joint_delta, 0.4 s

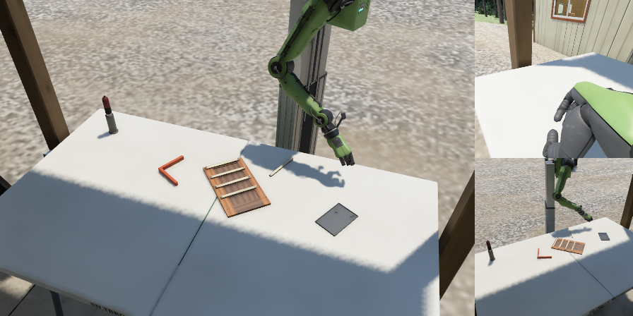R joints -29 18 92 -18 60, 330 -269 74, 29 33 -90, 81 -59 4, 7, tips 18 31 106, 18 63 108, 7 43 74, -10 40 66. Torso joints 905. Base. Camera 855 -1533 1197, -52 56 -65, 74 68 -1

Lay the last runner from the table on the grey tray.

R486525497511537501t500500500i500500500m500500500r500500500 B451496589
